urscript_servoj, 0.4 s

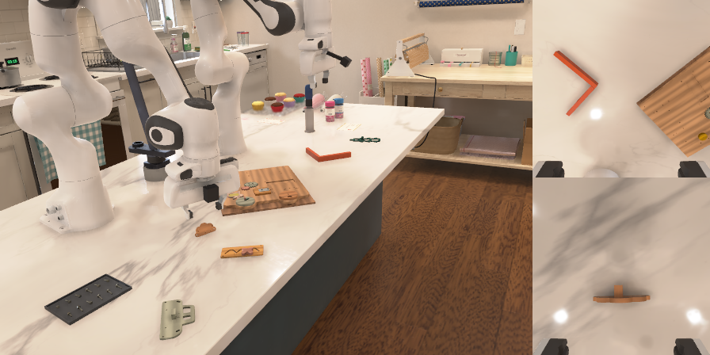R joints -13 9 22 155 -3 21 -144, 437 -289 74, -10 3 -100, 42 91 -2, 74. L joints 5 -15 5 139 1 56 8, 503 285 306, 0 0 -100, 0 -100 0, 80. Camera 1167 -1151 567, -50 80 -35, 86 51 -6
servoj([-0.2265, 0.1620, 0.3761, 2.7110, -0.0528, 0.3731, -2.5097]) # right
rq_move(19) # right
servoj([0.0853, -0.2646, 0.0796, 2.4325, 0.0256, 0.9729, 0.1483]) # left
rq_move(0) # left

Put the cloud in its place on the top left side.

servoj([-0.2374, 0.1933, 0.3765, 2.7092, -0.0516, 0.3462, -2.5550]) # right
